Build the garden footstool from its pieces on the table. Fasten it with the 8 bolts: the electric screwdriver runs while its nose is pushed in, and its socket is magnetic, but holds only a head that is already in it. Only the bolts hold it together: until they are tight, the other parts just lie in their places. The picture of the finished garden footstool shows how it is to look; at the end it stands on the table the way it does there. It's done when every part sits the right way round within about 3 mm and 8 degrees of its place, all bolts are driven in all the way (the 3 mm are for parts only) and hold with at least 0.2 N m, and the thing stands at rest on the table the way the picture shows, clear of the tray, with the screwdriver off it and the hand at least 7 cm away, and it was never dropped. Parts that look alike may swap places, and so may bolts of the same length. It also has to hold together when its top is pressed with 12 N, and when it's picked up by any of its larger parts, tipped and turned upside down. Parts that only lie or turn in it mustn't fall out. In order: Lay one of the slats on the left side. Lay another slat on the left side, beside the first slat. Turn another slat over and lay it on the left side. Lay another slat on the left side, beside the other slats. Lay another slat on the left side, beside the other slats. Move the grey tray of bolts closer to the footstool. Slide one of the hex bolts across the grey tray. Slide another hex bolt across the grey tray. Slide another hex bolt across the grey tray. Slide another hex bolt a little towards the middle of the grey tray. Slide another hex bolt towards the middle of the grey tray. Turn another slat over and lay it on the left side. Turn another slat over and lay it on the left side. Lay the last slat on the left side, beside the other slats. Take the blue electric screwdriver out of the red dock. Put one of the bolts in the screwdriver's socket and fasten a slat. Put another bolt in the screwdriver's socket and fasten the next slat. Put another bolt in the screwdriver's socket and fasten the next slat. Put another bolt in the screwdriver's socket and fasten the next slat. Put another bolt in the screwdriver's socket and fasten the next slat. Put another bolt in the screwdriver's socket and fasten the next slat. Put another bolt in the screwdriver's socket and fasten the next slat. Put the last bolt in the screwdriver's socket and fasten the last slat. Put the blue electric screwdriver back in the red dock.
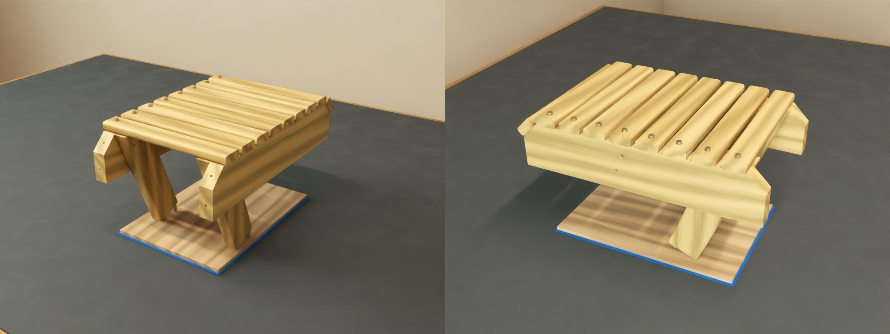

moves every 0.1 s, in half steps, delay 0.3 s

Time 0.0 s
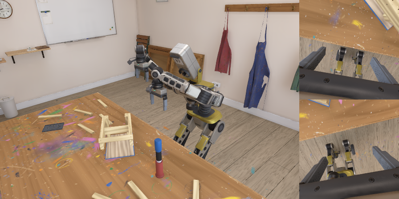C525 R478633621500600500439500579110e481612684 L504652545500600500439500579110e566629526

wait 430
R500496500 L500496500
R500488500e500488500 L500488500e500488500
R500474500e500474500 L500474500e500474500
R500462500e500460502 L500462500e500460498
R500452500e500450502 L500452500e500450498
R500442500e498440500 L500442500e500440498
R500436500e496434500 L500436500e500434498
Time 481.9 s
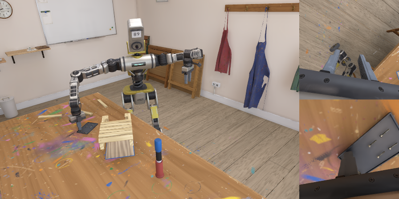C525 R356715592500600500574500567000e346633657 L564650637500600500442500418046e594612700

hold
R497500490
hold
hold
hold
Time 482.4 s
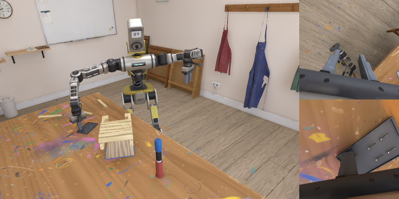C525 R356716592500600500571500570000e346633658 L563650637500600500442500418046e594612700

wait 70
R500498498500498500514
R500494498500496500510
R500488496500492500500
R493484488500478500500
R485484481500466500500
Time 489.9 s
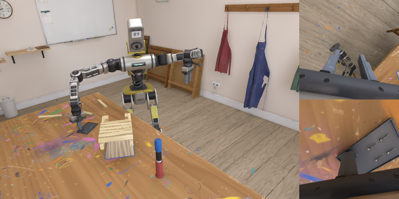C525 R356715592500600500570500571000e346633658 L563650637500600500442500418046e594612700

R484488479500462500500
R487492483500466500500
R491496487500476500500
R493498492500486500500
R498498496
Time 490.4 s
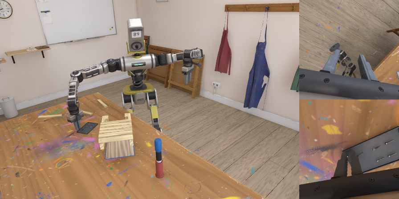C525 R354712589500600500551500586010e347633657 L563650637500600500442500418046e594612700

R500500498500498500500
hold
hold
hold
hold
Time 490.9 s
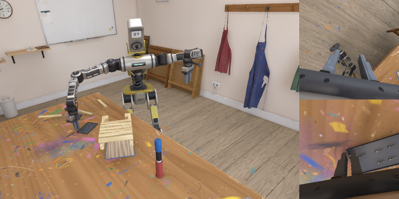C525 R353711587500600500542500591010e348633655 L563650637500600500442500418046e594612700

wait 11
R504502498
R508506497500502500500
R510514497
R510522497500504500500
R506520498
R502514498
hold
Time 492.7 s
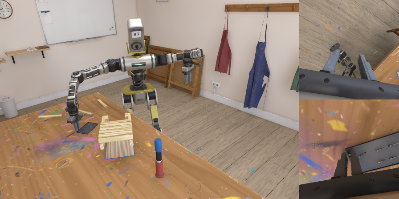C525 R354713587500600500543500590010e348634655 L563650637500600500442500418046e594612700

R500502500
R500500500500500500497
R500500500500500500508
R500500500500500500497
hold
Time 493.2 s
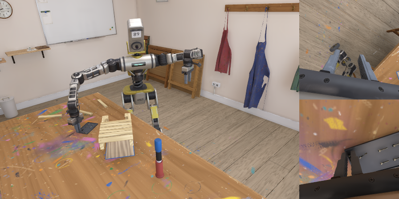C525 R355716586500600500545500589010e349635653 L563650637500600500442500418046e594612700

hold
hold
R500500500
hold
hold
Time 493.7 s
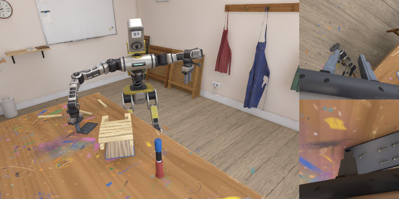C525 R355715586500600500545500589000e349635653 L563650637500600500442500418046e594612700

hold
hold
hold
hold
hold
hold
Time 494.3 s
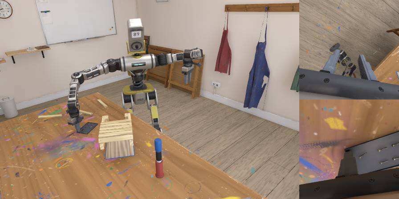C525 R355715586500600500545500589000e349635653 L563650637500600500442500418046e594612700

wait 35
R500498500500500500510
R500492500
R500490500
hold
R498500500500494500500
R496504500500482500500
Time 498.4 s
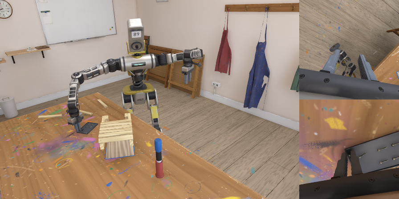C525 R355715586500600500545500589010e349635654 L563650637500600500442500418046e594612700

R496508500500480500500
R500510500500486500500
R500508500
R500504504
R503502508
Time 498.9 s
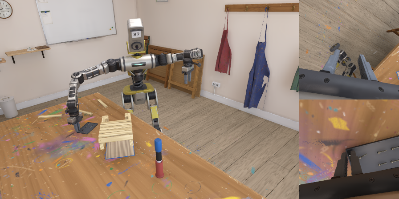C525 R354715586500600500536500593010e349635654 L563650637500600500442500418046e594612700

R503502510
R503500508
R503500508
R503500508
R502502506
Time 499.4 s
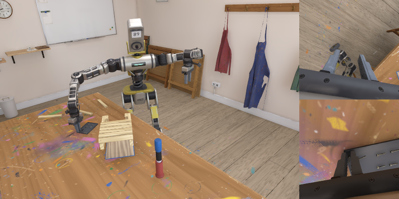C525 R355716588500600500534500594010e348635655 L563650637500600500442500418046e594612700

hold
R500504500
hold
hold
R500504500502500500497
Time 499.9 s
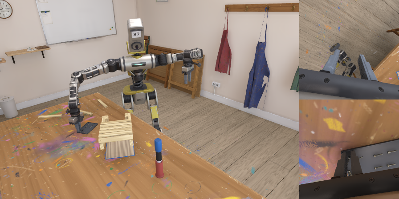C525 R355716589500600500534500594010e348634656 L563650637500600500442500418046e594612700

hold
hold
hold
hold
hold
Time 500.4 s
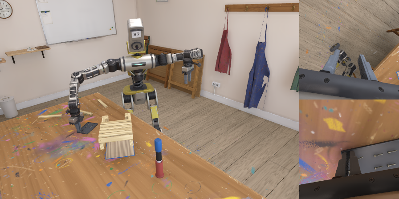C525 R355716589500600500534500594006e348634655 L563650637500600500442500418046e594612700

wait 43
R500502500500498500500
R500502500500490500500
R500500500500480500500
R502498500500462500500
R500496498500446500500
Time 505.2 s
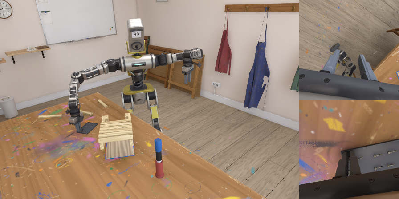C525 R355716589500600500533500595006e348634655 L563650637500600500442500418046e594612700

R500498498500446500500
R500498498500454500500
R502500500500468500500
R500500500500480500500
hold
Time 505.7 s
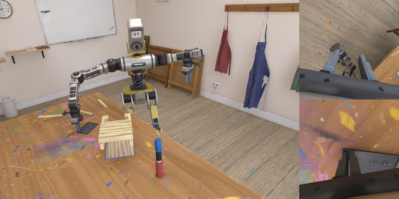C525 R355716589500600501494499600006e348635655 L563650637500600500442500418046e594612700

R500500500500498500506
hold
hold
hold
hold
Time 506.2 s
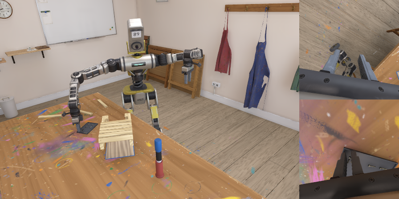C525 R355716589500600501481499598012e348635655 L563650637500600500442500418046e594612700

R500494498
R502488498500506500500
R510482493500522500500
R519480489500536500503
R525484482500546500500
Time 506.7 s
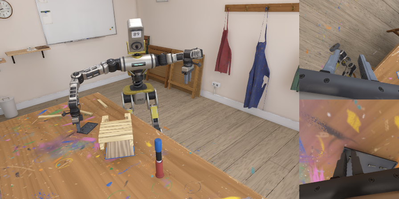C525 R355715589500600501481499598012e348635655 L563650637500600500442500418046e594612700

R525492480500550500497
R521498484500544500500
R517500489500534500500
R511500491500524500500
R508500493500514500500
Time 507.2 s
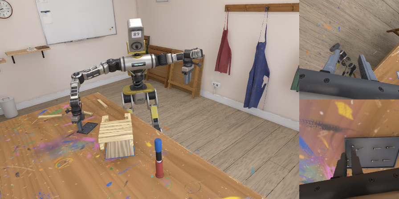C525 R361711585500600501518499598011e349635653 L563650637500600500442500418046e594612700

R502500498498506500500
R500500500498502500503
hold
R500500500500500500497
hold
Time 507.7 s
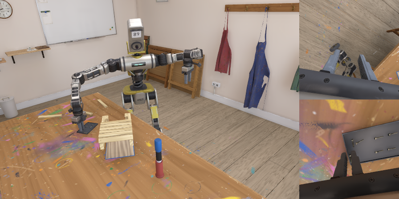C525 R363711583500600500534500594013e351635651 L563650637500600500442500418046e594612700

hold
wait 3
R500500500500500500503
hold
R500500500500500500497
hold
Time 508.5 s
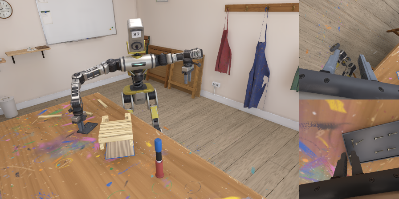C525 R363711583500600500534500594011e350635651 L563650637500600500442500418046e594612700

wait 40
R500502500
R502506498
R506510498
R508516497
R508518497
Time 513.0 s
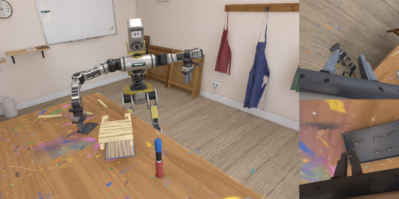C525 R363712583500600500534500594011e350635651 L563650637500600500442500418046e594612700

R506516498
R502510498
R500504502
R500500506
R503500508
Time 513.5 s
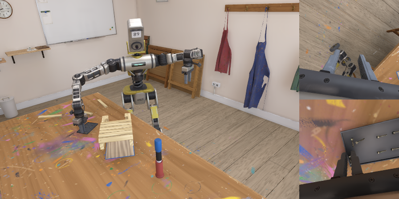C525 R364715583500600500534500594011e352637650 L563650637500600500442500418046e594612700

R505500510
R505500510
R503500508
R500500506
R500500504
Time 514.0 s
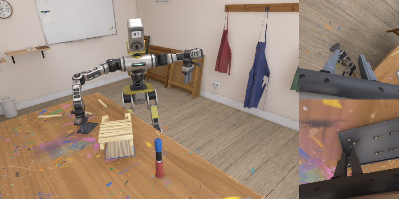C525 R365716584500600500534500594011e351637651 L563650637500600500442500418046e594612700

R500502500
R500506498
hold
hold
R498502500502500500497
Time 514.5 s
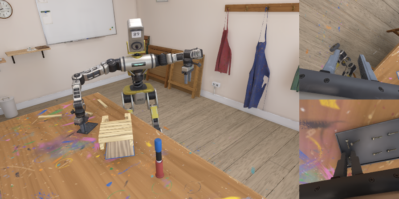C525 R365716585500600500534500594011e350636652 L563650637500600500442500418046e594612700

hold
hold
hold
hold
R500504502500500500500
